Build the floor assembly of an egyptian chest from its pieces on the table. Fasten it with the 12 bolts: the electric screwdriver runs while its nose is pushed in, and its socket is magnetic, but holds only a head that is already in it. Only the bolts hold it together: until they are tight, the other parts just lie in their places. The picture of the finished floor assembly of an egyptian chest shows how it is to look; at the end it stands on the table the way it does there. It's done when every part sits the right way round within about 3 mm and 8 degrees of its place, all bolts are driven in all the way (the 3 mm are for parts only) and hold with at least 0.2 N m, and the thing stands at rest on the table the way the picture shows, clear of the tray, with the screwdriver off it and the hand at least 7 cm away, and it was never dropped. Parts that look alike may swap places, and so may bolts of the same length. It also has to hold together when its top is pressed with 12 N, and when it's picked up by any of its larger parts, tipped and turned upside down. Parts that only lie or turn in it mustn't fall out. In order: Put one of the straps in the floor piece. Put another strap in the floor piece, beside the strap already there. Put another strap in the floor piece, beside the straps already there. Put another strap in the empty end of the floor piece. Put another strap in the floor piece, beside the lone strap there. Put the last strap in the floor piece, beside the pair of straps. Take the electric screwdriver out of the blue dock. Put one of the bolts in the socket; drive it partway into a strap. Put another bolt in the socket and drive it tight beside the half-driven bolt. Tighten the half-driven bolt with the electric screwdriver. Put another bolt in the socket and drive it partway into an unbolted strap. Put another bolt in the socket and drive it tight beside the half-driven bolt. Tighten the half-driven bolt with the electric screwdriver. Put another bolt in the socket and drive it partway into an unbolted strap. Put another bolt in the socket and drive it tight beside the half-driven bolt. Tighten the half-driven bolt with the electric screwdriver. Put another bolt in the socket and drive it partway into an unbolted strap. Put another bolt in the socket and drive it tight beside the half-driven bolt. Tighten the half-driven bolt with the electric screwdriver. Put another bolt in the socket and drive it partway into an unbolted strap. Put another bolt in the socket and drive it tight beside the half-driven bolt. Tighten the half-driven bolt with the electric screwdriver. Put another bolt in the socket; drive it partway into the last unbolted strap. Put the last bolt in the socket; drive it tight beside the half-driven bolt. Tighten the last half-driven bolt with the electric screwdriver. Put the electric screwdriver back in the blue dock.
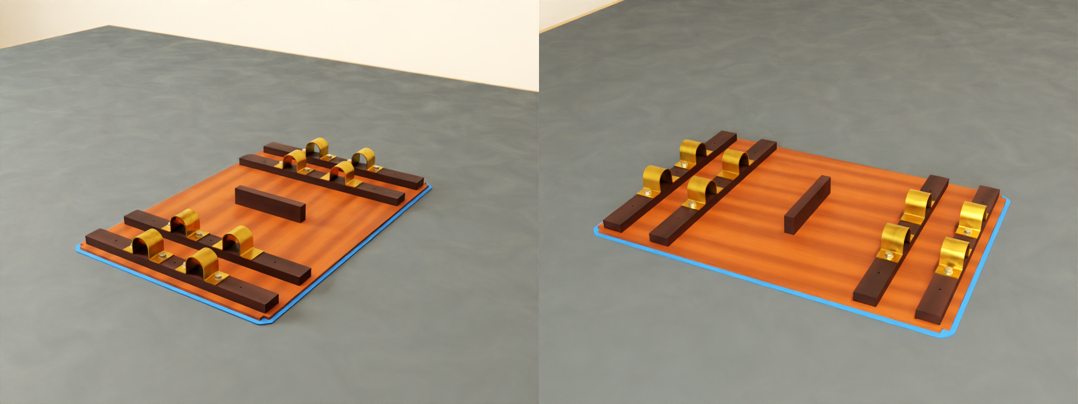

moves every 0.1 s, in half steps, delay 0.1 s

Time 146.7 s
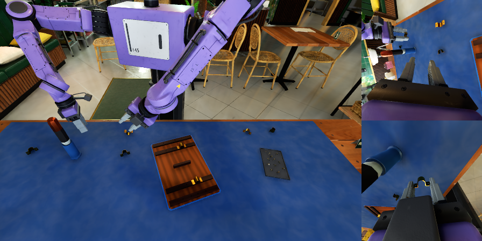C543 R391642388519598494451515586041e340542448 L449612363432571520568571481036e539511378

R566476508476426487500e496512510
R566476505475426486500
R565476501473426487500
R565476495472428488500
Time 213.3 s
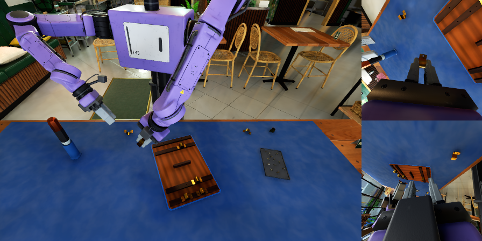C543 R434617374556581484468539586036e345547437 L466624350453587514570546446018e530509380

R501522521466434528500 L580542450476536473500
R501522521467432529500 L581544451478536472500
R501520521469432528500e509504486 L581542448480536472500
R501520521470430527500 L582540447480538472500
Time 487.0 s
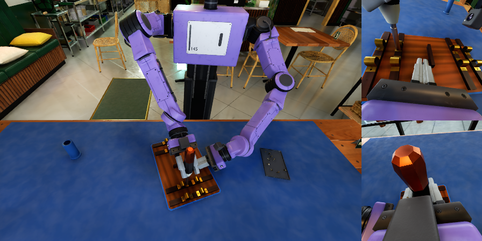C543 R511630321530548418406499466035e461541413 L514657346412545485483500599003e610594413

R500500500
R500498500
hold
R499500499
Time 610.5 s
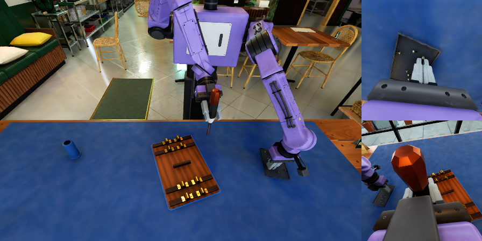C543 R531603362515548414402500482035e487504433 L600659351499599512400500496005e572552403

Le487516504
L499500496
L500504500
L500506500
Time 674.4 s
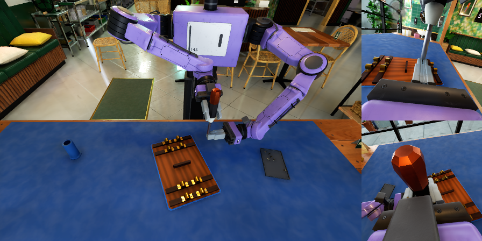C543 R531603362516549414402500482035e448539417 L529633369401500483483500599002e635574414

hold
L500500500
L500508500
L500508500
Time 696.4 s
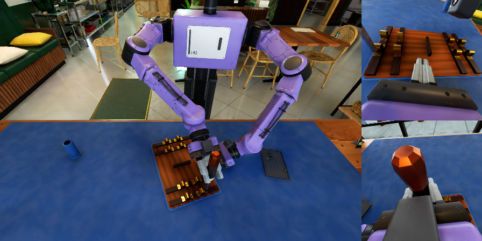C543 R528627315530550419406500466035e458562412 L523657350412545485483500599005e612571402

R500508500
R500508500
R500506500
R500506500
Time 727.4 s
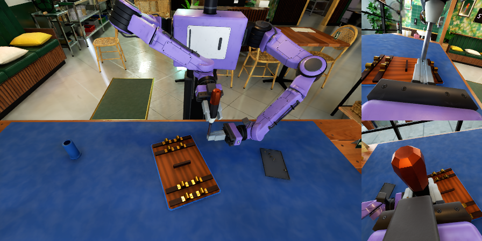C543 R532604363516550415402500482035e452533418 L530635369401499483483500599001e636576414

hold
hold
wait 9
L499498501501500501514
L499498501501500501509
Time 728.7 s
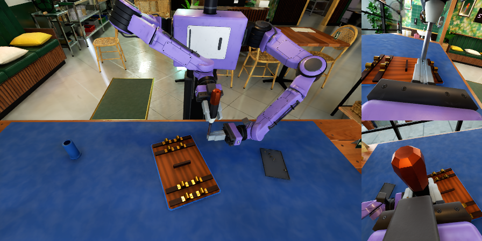C543 R532604363516550415402500482035e452533418 L530635369401499483483500599003e636576414

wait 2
L501500501
L504504501
L508508503
R500496500 L518512504
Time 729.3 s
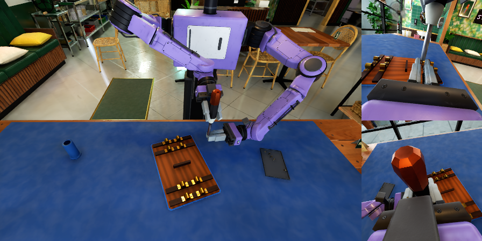C543 R532604363516550415402500482035e452533418 L530634369401499483483500599011e636577414

R499492501 L531514506
R493492501 L547512507499500499500
R482496504500498500500 L558512510500500497500
R455508502500494500500 L538512510500500489500
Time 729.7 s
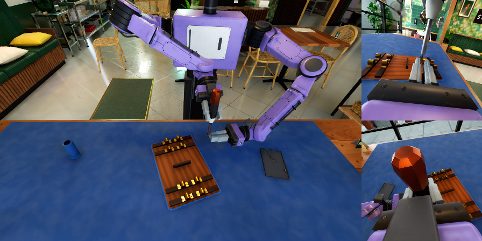C543 R531603363516550415402500482035e451533419 L536637370401499483483500599010e639576416

R425522504500490500500 L504514507503500477500
R400536503500486500500e394526546 L453518501506500463500
R385544506503484500500 L414522495509500452500
R381548507503484500500 L391528492508500448500
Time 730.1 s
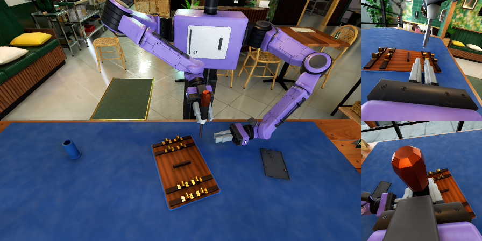C543 R519607363521550416403500476035e435536425 L535640371402513483483500599010e638571414

R384548507500486500500 L390530491508502448497
R400550506500488500500e410546571 L408536492506500458504
R422552506500490500500 L427540494505500468500
R450550504 L451544495
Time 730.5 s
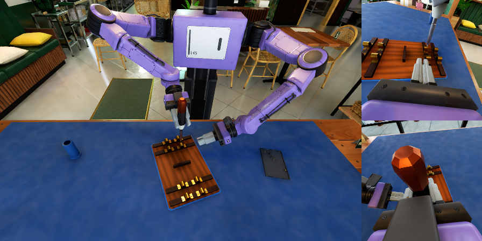C543 R500616364528551418405500468035e419544437 L518645369410541485484500599004e623567405

R475546503 L466544497
R492538500 L480538497500498497500
R500526500 L486530500
R501514501
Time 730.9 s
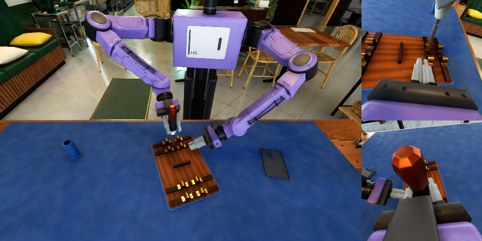C543 R495624364529551419406500466035e417548438 L512653369412546485484500599004e617571404

L496506501500500500500
hold
hold
R500498500500498500500
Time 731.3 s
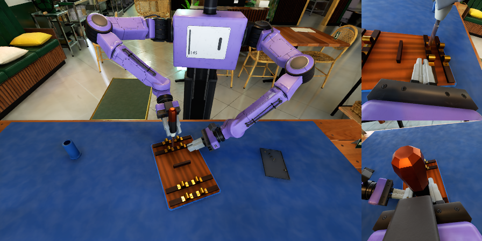C543 R495625364529551419406500466035e417549438 L511654369412546485483500599004e617572404

hold
hold
hold
hold
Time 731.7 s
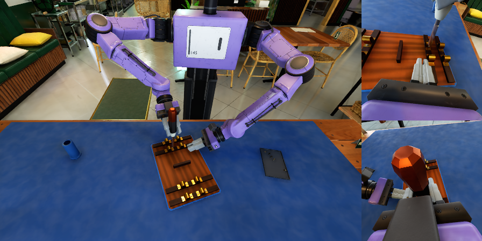C543 R495625364530551419406500465035e417549438 L511654369412546485483500599004e617572404

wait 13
R500500503
R499502501
R499506501501500499500
R497508500
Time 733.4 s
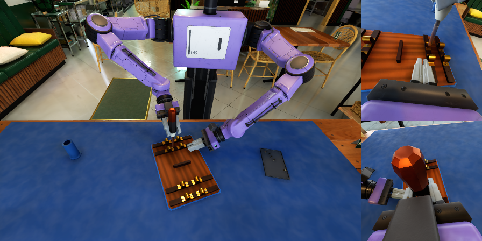C543 R495626364530551419406500465035e417549438 L511654369412546485483500599004e617572404

R499508501 L500500500
R500506500
R501506501
R501506501
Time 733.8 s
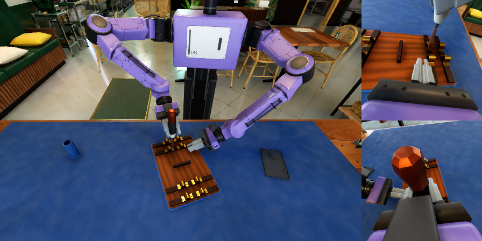C543 R495627364530551420406501465035e417550437 L511654369412546485483500599004e617572403

hold
R499504501
R499504501
R499504501
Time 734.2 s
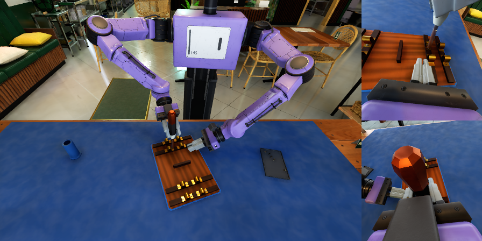C543 R495629364530551420406501465035e417551437 L511654369412546485483500599004e617572403

R501504501
hold
hold
hold
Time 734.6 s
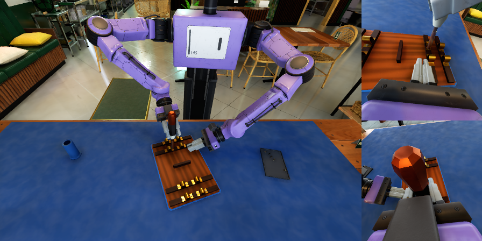C543 R495629364530551420406501465035e417551437 L511654369412546485483500599004e617572403

hold
hold
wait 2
R500500500
R500502500
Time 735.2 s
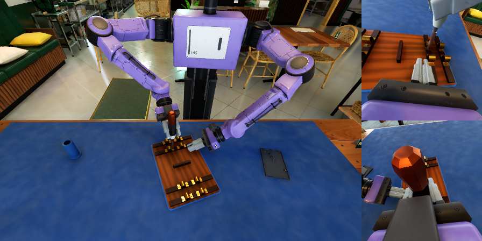C543 R495629364530551420406501465035e417551437 L511654369412546485483500599004e617572403

R499504501
R500504503
R500504503
R501504504
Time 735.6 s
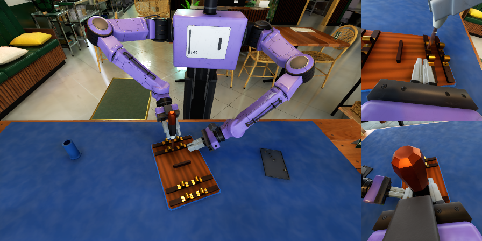C543 R495629364530551419406501465035e417551437 L511654369412546485483500599004e617572403

hold
hold
R501504504
R501504504503500500500
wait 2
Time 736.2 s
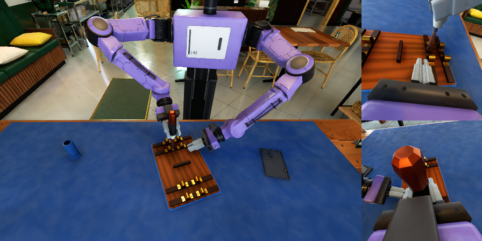C543 R495629364530550419406500465035e417552437 L511654369412546485483500599004e617572403

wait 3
R501504501
R500502497e500504500
R500502494
hold
R500502494
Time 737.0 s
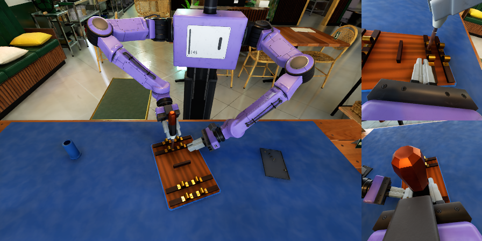C543 R495629364530552420406501465035e417551437 L511654369412546485483500599004e616571404

hold
R500502494
hold
hold
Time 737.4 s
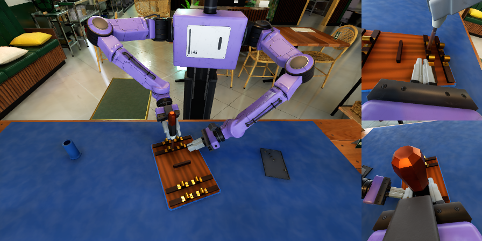C543 R495629363530552420406501465035e417551437 L511654369412546485484500599004e616572404

hold
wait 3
R500502500
R500502503
R501504504 L500502500
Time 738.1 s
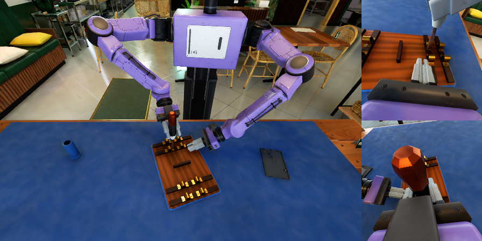C543 R495629364530552420406501465035e417551437 L511654369412546485483500599004e616572404

R500508503 L501506501
R501510501 L501508501
R500512500 L501512499
L501512499
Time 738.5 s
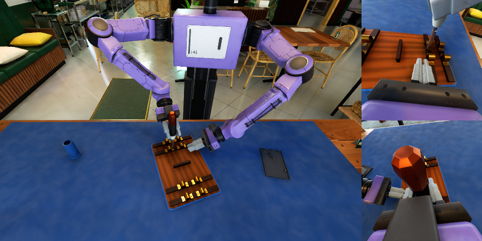C543 R495630364530551419406500465035e417552437 L511655369412546485483500599004e616572404

L500512500
L500510500
L499508499
L499508499
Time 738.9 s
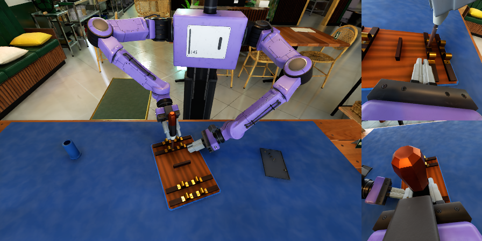C543 R495630364530551419406500465035e417552436 L511657369412546485484500599004e616574404

hold
R500506500 L499508501
R499502499 L500510500
R500500500
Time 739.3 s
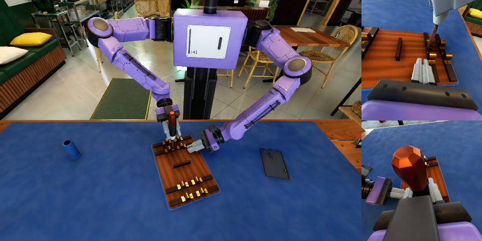C543 R495630364530551419406500465035e417552437 L511657369412545485484500599004e616574404

R500498500
R500498500
hold
L500510500
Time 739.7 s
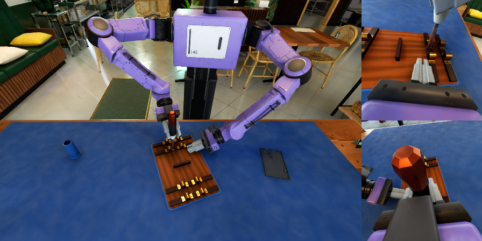C543 R495630364530551419406500465035e417552437 L511657369412545485484500599004e616574404

hold
hold
hold
hold
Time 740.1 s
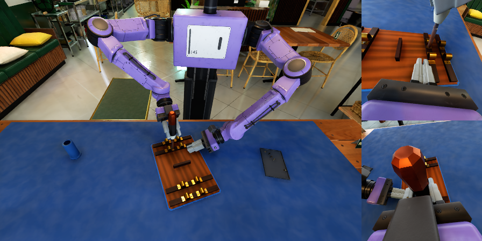C543 R495630364530551419406500465035e417552437 L511657369412545485484500599004e616574404

hold
hold
hold
hold
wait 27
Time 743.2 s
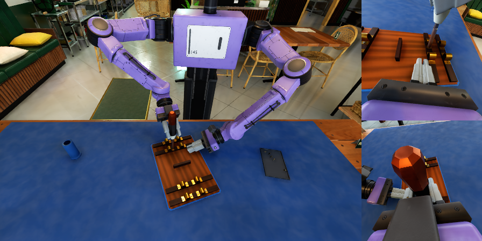C543 R495630364530551419406500465035e417552437 L511657369412545485484500599004e616574404

hold
hold
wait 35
R500498500
R500492500
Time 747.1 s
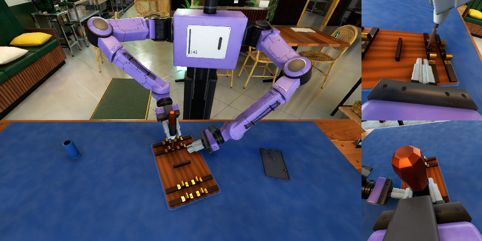C543 R495630364530551419406500465035e417552437 L511657369412545485484500599004e616574404

R500486500
R500476500
R500466500
R499454499
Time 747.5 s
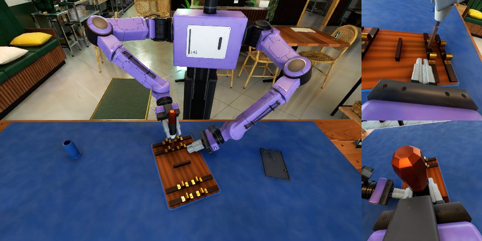C543 R495627364530551420406501465035e417549438 L511657369412545485484500599004e616574404

R499442499
R500428500e491460525
R510422501500502500500 L506504500
R525426500500504500500 L511492503
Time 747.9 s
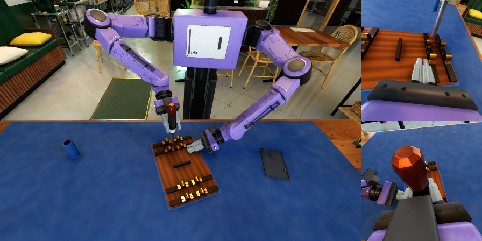C543 R495617364530551420406501465035e415543441 L511657369412545485484500599004e616574404

R547436496500506500500 L520476503
R572452496500510503500 L525456503
R593464495500512503500e587462426 L535448502494504497506
R613474495499516501500 L542452500487510493500
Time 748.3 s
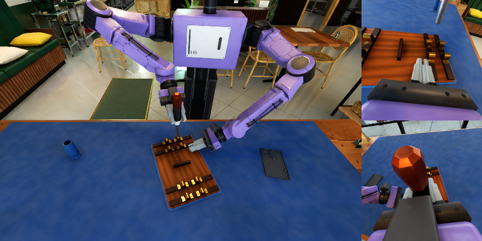C543 R503607364526552419405500469035e425534434 L514653369412546485483500599004e620569404

R620480497500516500500 L551462498479518490500
R617486500499516499500 L561476493469528486500
R602488501499512499500 L571486489459536481500
R581494502497510500500 L578494488454544478500
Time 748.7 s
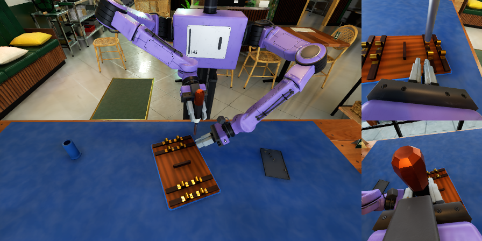C543 R523604363518552416402500479035e446530422 L523646369414550488495514599010e624558405

R554494500 L581498488451548478500
R527496502 L581502488452550480500
L581504488452552480500
L582504489453554481500
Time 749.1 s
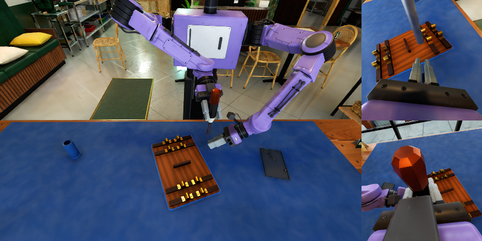C543 R532603363515551415402500482035e454530419 L537646366418557496524540588010e625550406

L582504489452554483500
L584504488455556483500
L582502487453556481500
L582504484454556478500
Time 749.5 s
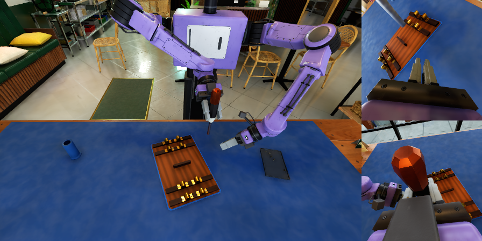C543 R532603363516551415402500482035e454530419 L551646364425566504553557562010e626545408

L582506484452554477500
L582506481451556473500
L584504482451556470500
L582502481452556466500
